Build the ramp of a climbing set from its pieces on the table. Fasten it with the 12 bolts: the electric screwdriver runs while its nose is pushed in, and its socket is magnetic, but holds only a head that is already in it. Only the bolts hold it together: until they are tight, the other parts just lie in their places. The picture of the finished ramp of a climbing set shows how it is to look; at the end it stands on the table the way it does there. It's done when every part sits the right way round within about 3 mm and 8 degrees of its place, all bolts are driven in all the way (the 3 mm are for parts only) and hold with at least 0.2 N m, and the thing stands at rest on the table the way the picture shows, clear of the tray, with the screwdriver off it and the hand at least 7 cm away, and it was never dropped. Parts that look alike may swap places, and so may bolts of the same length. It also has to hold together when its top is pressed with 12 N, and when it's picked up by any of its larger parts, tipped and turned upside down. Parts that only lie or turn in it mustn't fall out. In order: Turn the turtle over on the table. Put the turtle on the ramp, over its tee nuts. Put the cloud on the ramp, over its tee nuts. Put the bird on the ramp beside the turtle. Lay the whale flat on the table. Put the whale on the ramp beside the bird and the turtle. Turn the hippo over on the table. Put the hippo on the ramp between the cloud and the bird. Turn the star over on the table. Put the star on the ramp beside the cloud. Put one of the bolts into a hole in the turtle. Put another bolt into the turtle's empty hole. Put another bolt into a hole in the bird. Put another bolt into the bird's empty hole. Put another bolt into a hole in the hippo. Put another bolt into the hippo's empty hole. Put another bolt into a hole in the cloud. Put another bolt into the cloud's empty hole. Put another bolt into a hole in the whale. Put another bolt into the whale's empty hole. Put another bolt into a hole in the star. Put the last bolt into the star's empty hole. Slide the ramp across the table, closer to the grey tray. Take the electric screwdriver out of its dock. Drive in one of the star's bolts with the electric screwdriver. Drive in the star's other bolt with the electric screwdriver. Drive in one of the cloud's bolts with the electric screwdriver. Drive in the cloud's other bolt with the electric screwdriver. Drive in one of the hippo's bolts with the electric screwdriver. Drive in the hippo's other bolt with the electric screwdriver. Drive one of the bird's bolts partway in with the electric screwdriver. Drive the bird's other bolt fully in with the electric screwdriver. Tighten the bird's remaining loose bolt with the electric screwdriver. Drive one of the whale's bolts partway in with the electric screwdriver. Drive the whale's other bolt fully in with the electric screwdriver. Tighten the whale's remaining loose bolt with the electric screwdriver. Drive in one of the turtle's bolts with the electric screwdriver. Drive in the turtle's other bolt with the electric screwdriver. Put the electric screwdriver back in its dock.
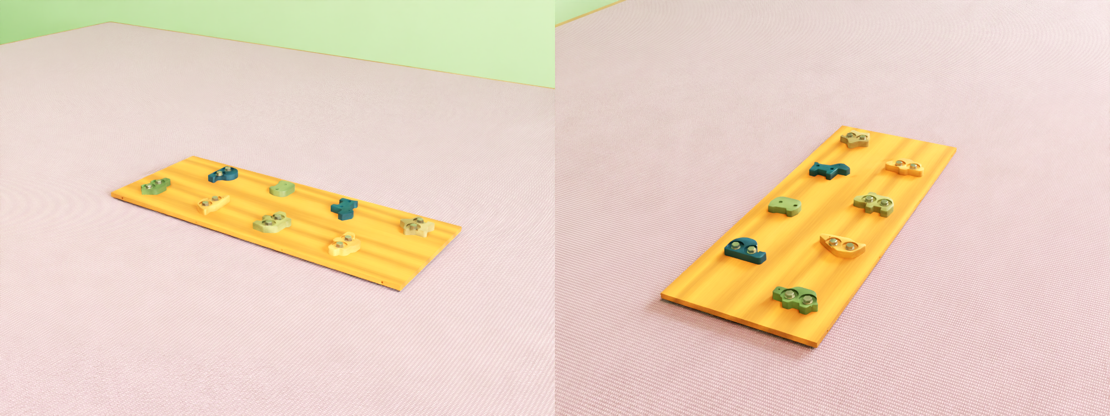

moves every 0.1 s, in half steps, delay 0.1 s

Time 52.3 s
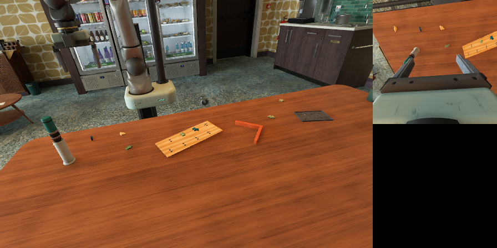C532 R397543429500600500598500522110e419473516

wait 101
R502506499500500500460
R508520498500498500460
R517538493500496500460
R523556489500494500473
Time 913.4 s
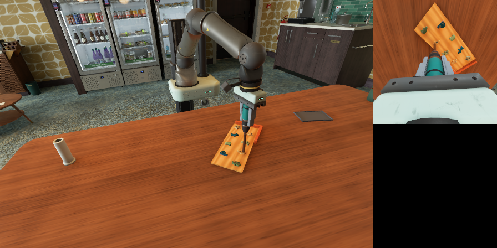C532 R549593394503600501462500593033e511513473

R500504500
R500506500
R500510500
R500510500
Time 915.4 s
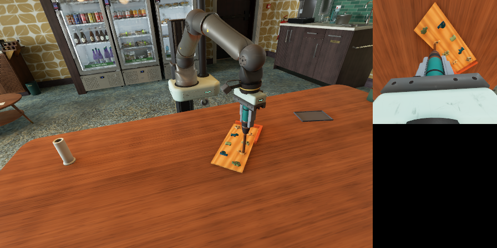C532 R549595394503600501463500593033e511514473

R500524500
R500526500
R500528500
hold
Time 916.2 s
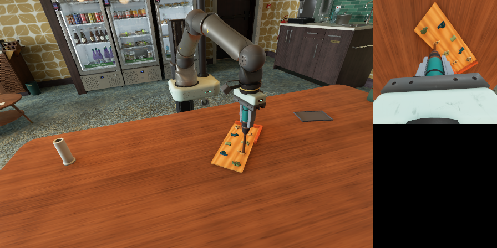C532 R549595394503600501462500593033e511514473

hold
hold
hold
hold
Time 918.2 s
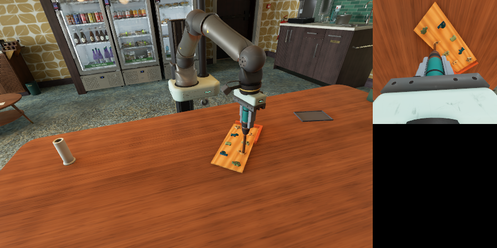C532 R549596394503600501462500593033e511514473

hold
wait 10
R500520500
R503514501500502500500
R503508501
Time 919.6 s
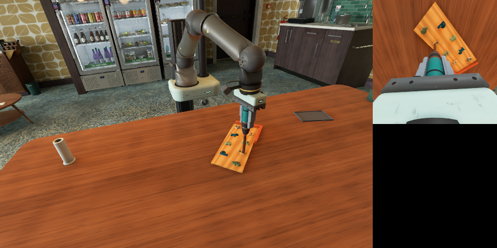C532 R549596394503600501462500593033e511514473

R503502501
R505498504498500501500
R510500513491500505500
R513502522483502507500
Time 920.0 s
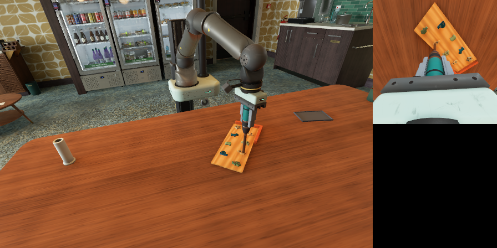C532 R549595394501600499463501593033e512513474

R517504529477500511500
R521506532474500515500
R521508532474500515500
R519510533475500512500
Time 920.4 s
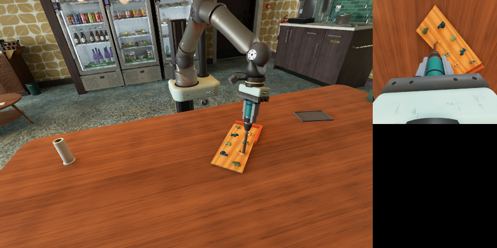C532 R553596401490597479463515592033e517503484

R516510532475500512500
R516504528481500511500
R510490517
R501480506500512496500
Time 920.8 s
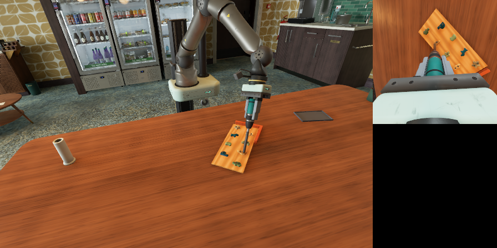C532 R557597407481591463460527588033e526497494

R490482494501536481500
R482488485501558474500
R474490478503576468500
R474492478503586466500e496514481
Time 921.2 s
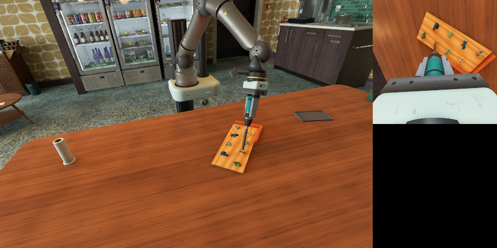C532 R554594405484594470495530595033e525496494

R474494478504588467500
R474494476506588471500
R473494474507588473500
R474492476509590476500
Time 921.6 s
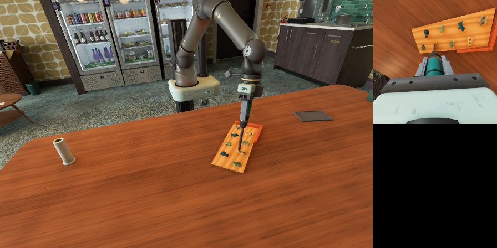C532 R549593401490598481556521580033e523500489

R474492478513590479500
R476494479512584481500
R480494482509568488500
R487496489507546492500
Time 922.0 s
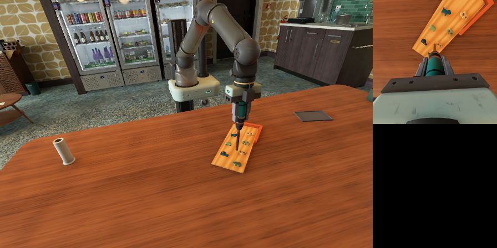C532 R542591395499600495598502521033e521506482

R493498495502522496500
hold
R502498499500500500500
hold
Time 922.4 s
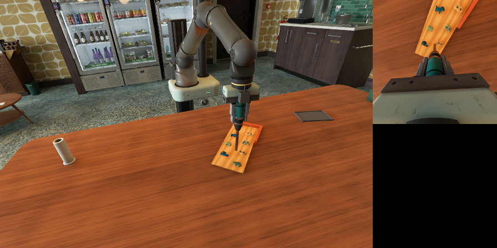C532 R541591394501600497600499506033e521508480

hold
hold
hold
hold
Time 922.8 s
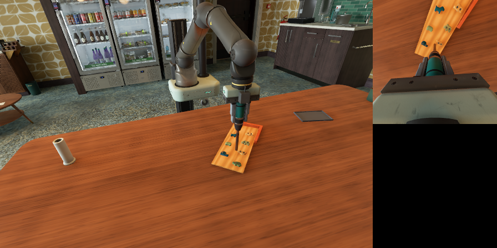C532 R541591394501600497600499506033e521508480

hold
hold
hold
hold
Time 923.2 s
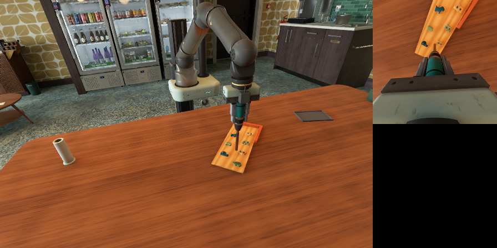C532 R541591394501600497600499507033e521508480

hold
hold
hold
hold
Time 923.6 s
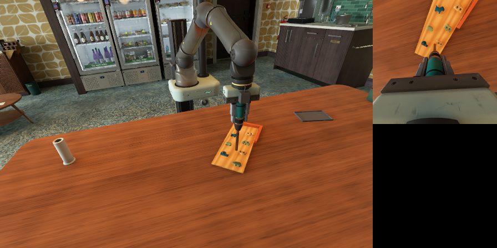C532 R541591394501600497600499507033e521508480

hold
hold
hold
hold
